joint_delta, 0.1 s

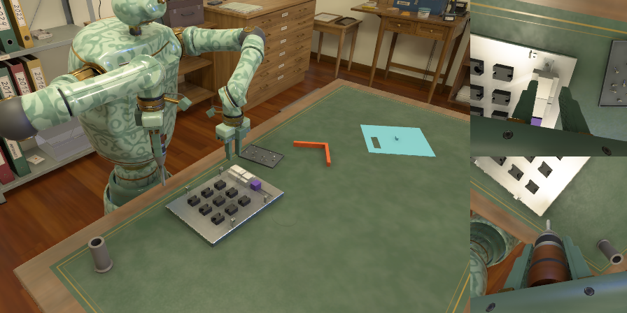R joints 134 68 -101 132 -109 117 -10, 378 -275 248, 0 0 -100, 57 -82 0, 38. L joints 114 7 -110 94 -105 84 -139, 470 -18 100, 1 0 -100, 32 95 0, 30. Torso joints 231. Base. Camera 930 -903 775, -38 73 -57, 89 45 -1

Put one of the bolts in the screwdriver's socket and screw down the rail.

R501499501498501502498490 L487504494533485486541500 B500500500
